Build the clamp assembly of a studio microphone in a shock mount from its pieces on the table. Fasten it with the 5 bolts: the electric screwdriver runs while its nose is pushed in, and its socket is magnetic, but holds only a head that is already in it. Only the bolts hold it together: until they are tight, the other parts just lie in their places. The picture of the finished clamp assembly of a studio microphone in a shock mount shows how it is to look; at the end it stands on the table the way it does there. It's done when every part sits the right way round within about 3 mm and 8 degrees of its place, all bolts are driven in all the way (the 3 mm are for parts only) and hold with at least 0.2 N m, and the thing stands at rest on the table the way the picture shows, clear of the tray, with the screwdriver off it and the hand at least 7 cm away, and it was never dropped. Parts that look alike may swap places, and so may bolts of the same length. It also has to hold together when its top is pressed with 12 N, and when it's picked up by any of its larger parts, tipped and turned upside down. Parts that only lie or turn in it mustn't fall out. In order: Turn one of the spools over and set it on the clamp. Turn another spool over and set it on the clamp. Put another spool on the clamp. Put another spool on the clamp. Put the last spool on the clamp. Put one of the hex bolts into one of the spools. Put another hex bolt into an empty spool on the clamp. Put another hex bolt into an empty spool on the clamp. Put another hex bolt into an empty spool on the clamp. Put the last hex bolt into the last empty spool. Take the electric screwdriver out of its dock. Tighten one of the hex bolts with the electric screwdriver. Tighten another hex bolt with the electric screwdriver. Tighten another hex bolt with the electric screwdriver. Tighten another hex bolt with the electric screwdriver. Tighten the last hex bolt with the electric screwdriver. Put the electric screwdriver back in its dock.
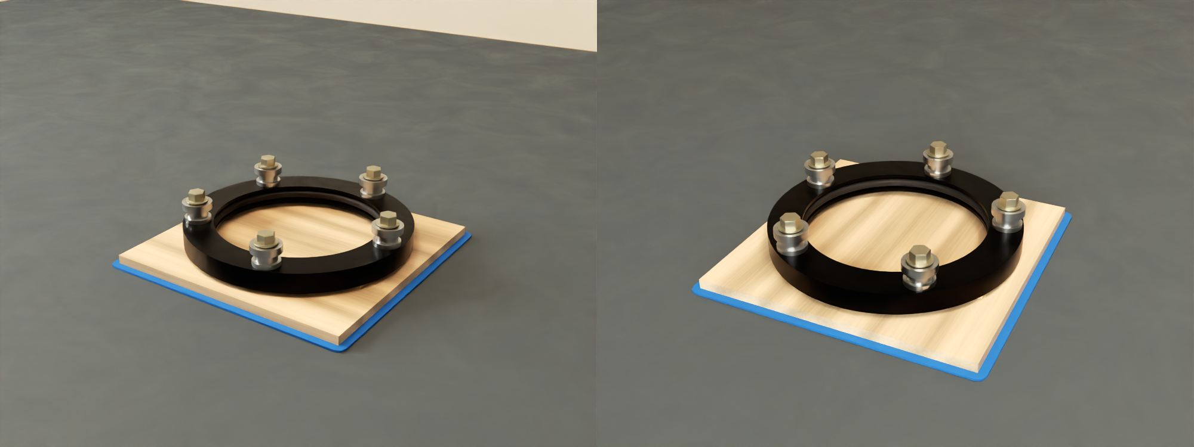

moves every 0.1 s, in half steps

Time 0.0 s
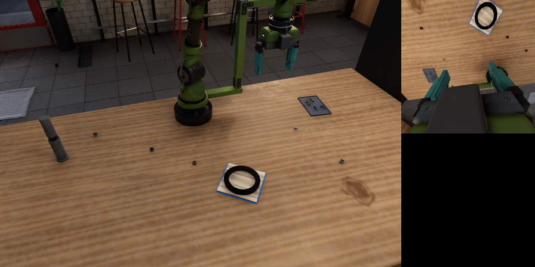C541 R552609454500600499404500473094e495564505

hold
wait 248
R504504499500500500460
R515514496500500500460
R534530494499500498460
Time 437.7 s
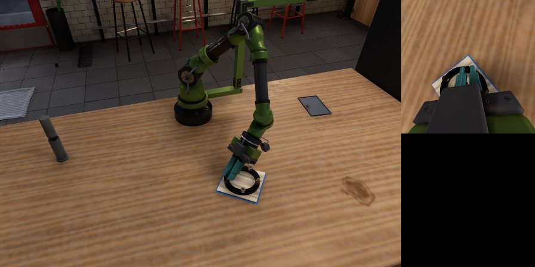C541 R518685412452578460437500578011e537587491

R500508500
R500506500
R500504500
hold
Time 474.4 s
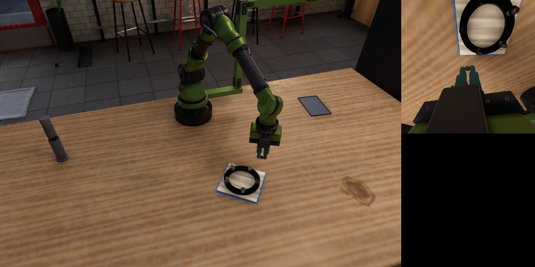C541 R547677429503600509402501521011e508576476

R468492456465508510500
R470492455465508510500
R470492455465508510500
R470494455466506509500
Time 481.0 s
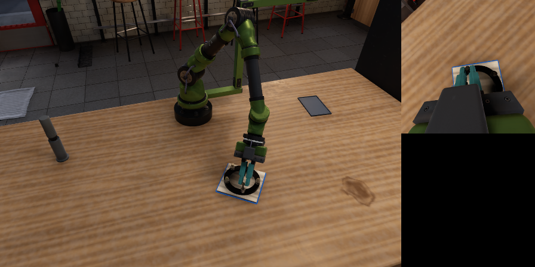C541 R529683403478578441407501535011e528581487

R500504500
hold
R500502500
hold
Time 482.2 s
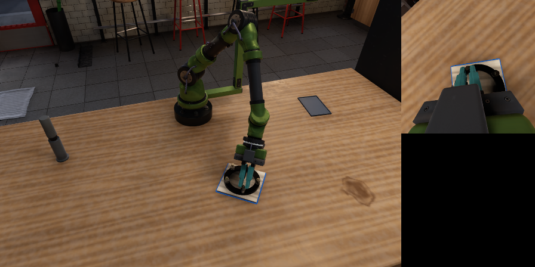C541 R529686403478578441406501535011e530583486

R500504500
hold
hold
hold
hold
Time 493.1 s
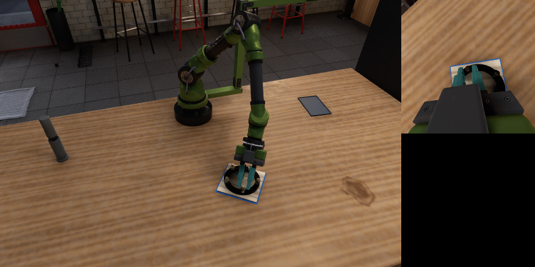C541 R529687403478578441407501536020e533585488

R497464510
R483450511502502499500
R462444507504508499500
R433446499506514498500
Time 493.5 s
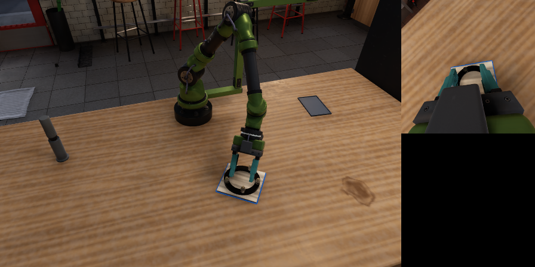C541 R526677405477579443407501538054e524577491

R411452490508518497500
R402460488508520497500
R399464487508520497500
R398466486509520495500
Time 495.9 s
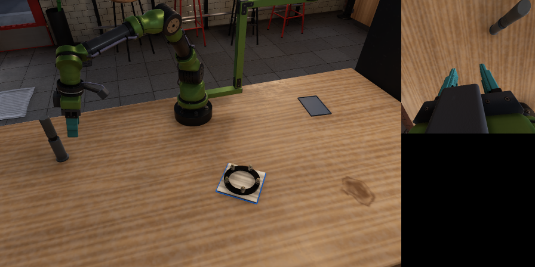C541 R396637422478597494474500597054e469576474

R416480555501520492500
R414484559503520490500
R414486562501520492500
R415488564501516494500
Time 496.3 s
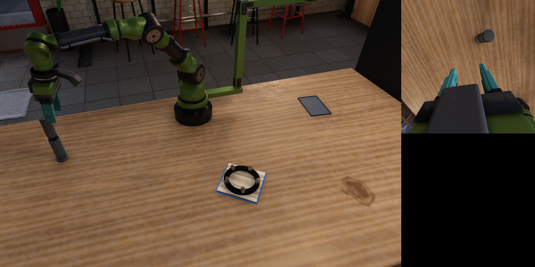C541 R378633435484599498489500599054e455582473

R421496561502512496500
R433512557e448534502
R450526544e471526495
R471532525
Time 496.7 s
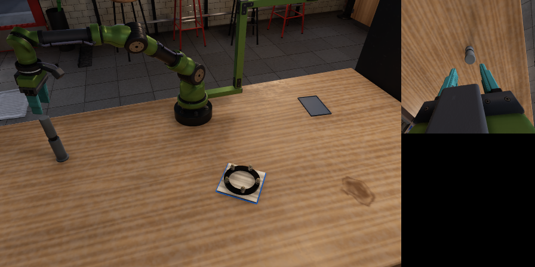C541 R364635447486599500495500600054e444589473

R489528511
R497516502
hold
hold
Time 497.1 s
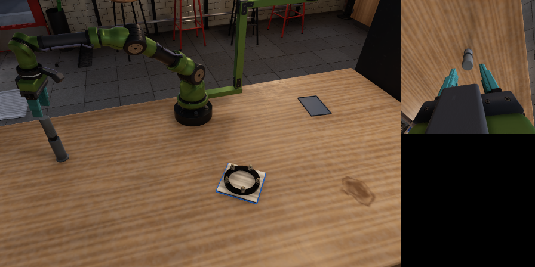C541 R362639448486599500495500600054e443590473

hold
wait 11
R497510500
R492526499
R487546500
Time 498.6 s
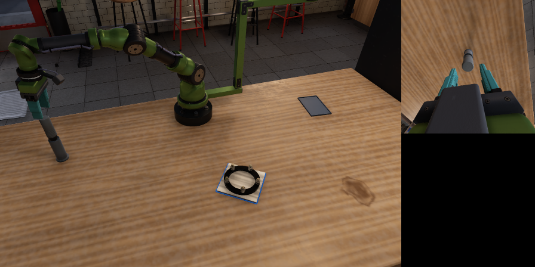C541 R361642448486599500495499600054e443590473

R489560499
R494570499
R499574498
R500566500
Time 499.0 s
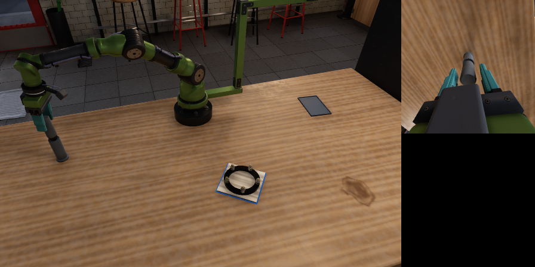C541 R360656448486599500494500600054e442593471

R500550500498500501460
R500530500498500501460
R500512500500500500460
R500502500500500500460
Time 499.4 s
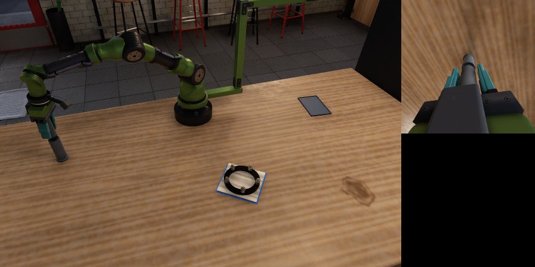C541 R360663448486599499494500600044e442594469

R500500500500500500463
hold
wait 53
R500492500
R501476502
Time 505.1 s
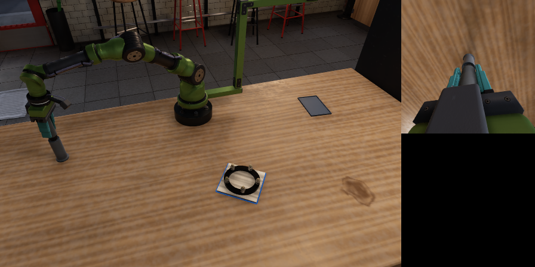C541 R360663448486599499495500600035e442594470

R500450500
R499426498e504492505
R500414500e502498499
R500410500
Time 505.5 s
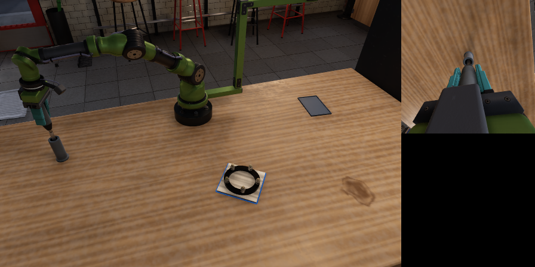C541 R360649448486599499495500600035e442593470

R502416499
R503428500
R519444495500498500500
R549458485499496498500
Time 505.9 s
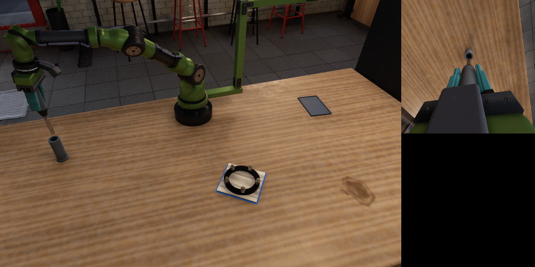C541 R363633447486599499494500600035e442591473

R574470475499494498500
R589480471500492500500
R598488469500490500500
R603496470500488497500
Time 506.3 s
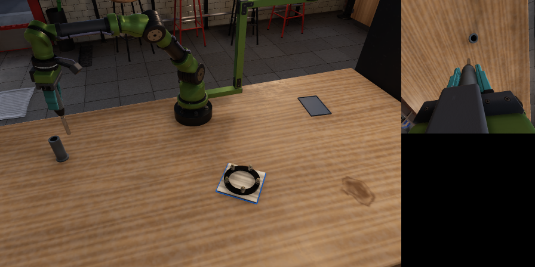C541 R380629442486599498488501599035e459580473

R605500469500488497500
R604502467499490498500
R603504466499490498500
R604506467500490497500
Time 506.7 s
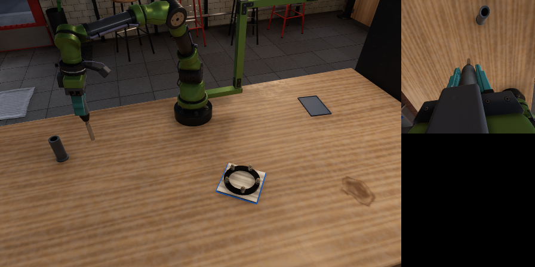C541 R405630434487599496479501598035e475572480

R605504469500488497500
R606502470499488498500
R606502470499490498500
R606502473499490498500
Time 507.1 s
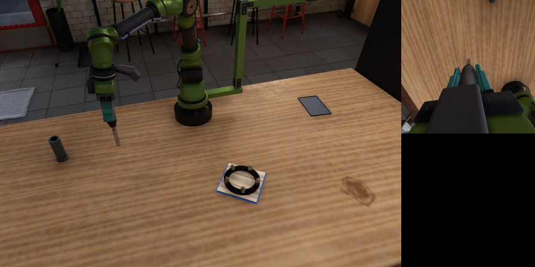C541 R425631428488599494472502596035e483567489

R607502475499488498500
R608502472499488498500
R606504473502490499500
R606506476502490499500
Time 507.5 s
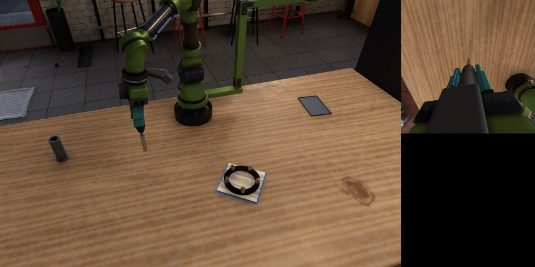C541 R448632422489599493464502593035e487565496

R604506477499488498500
R605504479499488498500
R606504480499490498500
R606504480499490498500
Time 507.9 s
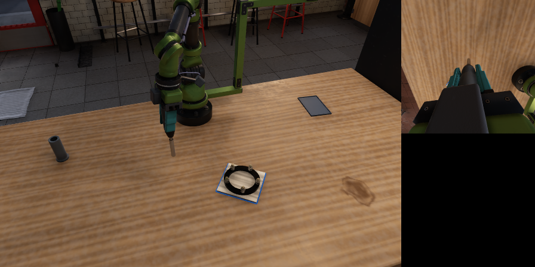C541 R471633418490599491456503590035e489565498

R606506483499488498500
R607508488500488497500
R607510488500490497500
R606516486499490498500
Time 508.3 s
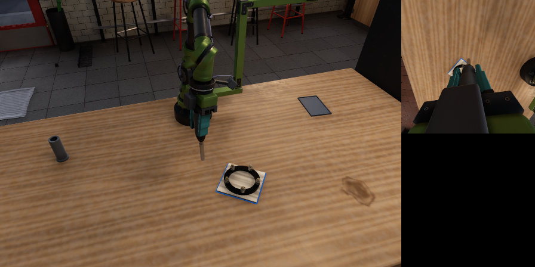C541 R497636414492599490448504586035e494565496

R597526485499490498500
R583534489499492498500
R559536492
R532534495500498500500
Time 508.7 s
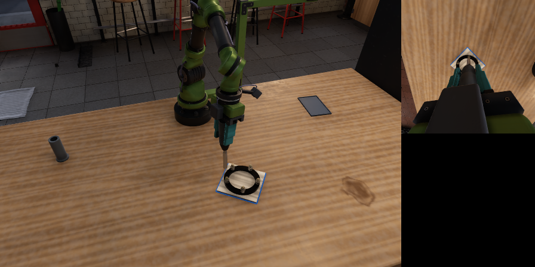C541 R512642412493599489444505583035e500568492

R509526498
R503512500
hold
hold
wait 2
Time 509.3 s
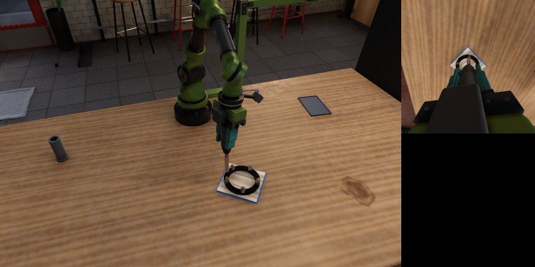C541 R513646412493599489444505583035e501568490

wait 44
R500500500
R498508501
R498518501
R500524503
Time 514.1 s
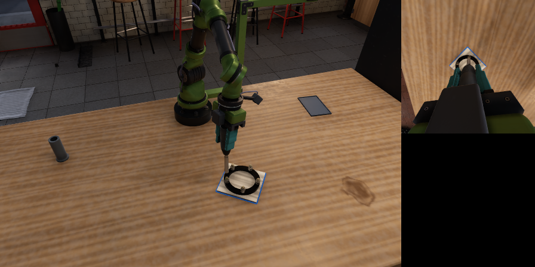C541 R513648412493599489444505583035e501568490

R501528502
R502524499
R500518500
R500510500
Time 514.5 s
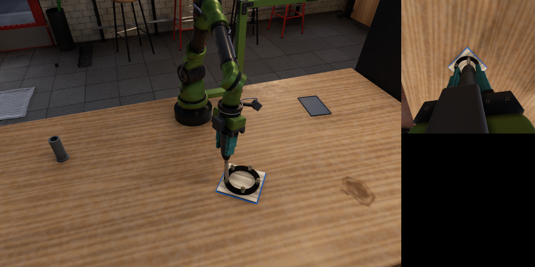C541 R513653412493599489444505583035e502569489

R500504500
R500504500
R500504500
R501504502
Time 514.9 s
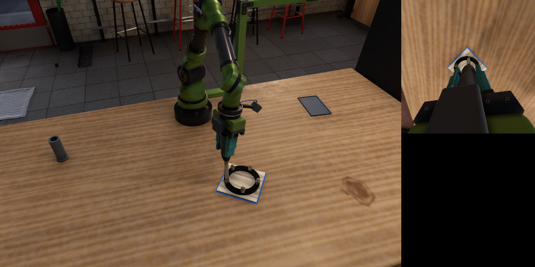C541 R514655412493599489444505583035e503569488

R501508502
R500510500
R498510501
hold
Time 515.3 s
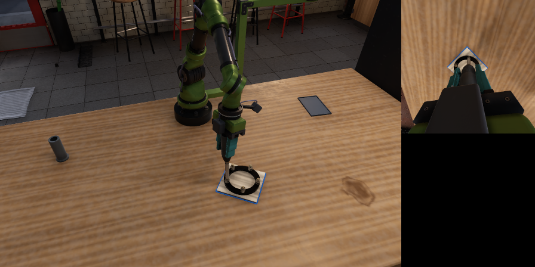C541 R514655412494599490444505583035e503569488

R497508500
R497506500
R500498500
hold
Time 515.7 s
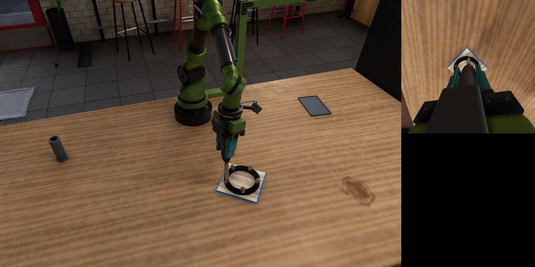C541 R514656412493599489444505583035e503569488

hold
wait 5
R502504499501500502500
R505506496504500505500
R508508494505500506500
